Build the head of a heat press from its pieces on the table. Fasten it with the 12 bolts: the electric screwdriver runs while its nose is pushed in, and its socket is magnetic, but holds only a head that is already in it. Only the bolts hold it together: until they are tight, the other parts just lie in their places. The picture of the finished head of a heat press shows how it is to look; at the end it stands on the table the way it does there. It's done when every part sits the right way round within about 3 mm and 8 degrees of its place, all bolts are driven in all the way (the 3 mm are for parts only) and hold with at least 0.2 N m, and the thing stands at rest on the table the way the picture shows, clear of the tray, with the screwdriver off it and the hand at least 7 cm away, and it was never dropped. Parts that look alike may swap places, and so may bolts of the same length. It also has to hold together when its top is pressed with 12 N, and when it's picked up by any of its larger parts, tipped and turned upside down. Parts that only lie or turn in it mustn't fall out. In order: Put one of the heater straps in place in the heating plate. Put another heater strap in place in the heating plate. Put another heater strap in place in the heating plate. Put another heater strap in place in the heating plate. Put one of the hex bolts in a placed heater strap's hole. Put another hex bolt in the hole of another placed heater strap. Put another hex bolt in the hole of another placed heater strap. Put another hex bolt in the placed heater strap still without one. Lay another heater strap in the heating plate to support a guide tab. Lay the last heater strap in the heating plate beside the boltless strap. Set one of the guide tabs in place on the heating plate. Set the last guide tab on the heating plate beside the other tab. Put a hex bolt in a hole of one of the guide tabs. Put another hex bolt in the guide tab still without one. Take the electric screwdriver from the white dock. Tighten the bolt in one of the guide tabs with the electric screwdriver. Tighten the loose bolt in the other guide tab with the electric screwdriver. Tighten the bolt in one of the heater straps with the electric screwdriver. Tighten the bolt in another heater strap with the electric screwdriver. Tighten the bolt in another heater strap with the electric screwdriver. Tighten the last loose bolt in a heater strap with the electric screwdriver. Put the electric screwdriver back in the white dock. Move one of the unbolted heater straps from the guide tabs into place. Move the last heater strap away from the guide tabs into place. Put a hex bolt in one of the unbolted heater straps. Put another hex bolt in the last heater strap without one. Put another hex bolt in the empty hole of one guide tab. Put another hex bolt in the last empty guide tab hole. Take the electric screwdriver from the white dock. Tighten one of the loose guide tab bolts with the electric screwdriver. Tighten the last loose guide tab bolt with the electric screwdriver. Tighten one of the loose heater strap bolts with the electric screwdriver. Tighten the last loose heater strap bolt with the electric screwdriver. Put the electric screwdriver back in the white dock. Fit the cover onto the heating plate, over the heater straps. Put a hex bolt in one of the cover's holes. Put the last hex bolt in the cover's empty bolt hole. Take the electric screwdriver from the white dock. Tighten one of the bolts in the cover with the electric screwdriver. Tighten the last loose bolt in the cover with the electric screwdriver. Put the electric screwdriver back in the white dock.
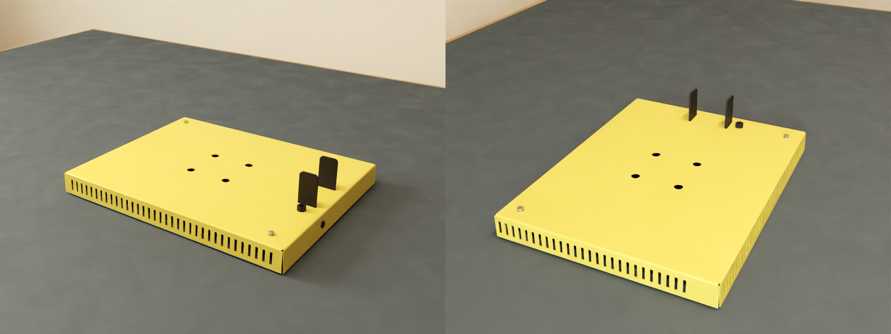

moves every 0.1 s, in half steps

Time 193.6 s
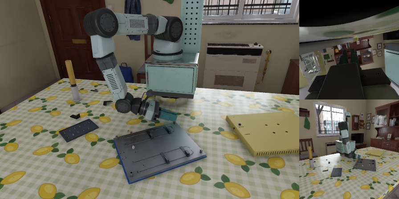C528 R527617436595531492509500600013e457519446

R501482502509498505500
R502480504523496512504
R501480506541494523500
R500482509557494534500
R499484512570494544497
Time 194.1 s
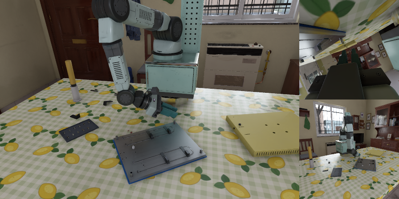C528 R527612438587548508508469595017e469505439

R499486513575496552500
R497492512569502557500
R496496511557508560500
R495502509544516564500
R497504503531522565500
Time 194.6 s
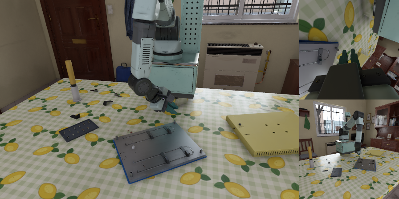C528 R527611441557574535540438567014e505489430

R498504501516528565500
R495506498502532565500
R496512495486536563500
R495514493477536556500
R496512495478526540500
